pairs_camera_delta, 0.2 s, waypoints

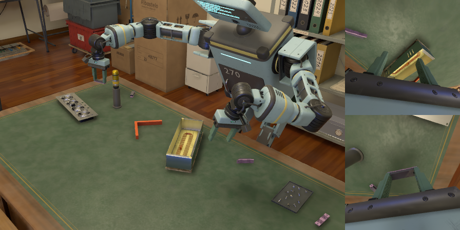R -392 -192 2028, -3 87 48, -89 -24 39, 52. L 180 86 1418, -29 73 61, -93 -7 -36, 66. Base. Camera 918, 2 -88 -48

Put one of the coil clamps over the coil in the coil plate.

R: position x=+24 y=-24 z=-38 rotation rx=+0.2 ry=-8.5 rz=-5.0 grip=-2 | L: position x=+0 y=+0 z=+0 rotation rx=+0.0 ry=+0.0 rz=+0.0
